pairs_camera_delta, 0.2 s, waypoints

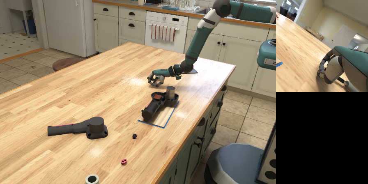R 81 -39 1434, -48 80 36, -84 -53 5, 0, tips 18 40 106, 19 52 108, 7 45 63. Base. Camera 653, 4 -88 -47

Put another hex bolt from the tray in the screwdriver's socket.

position x=+1 y=-1 z=+2 rotation rx=+0.0 ry=-0.1 rz=+0.0 thumb thumb_x=+0 thumb_y=+4 thumb_z=-1 index index_x=+1 index_y=-5 index_z=-3 middle middle_x=+0 middle_y=+0 middle_z=+0 | base forward=+0 left=+0 turn_left=+0.0
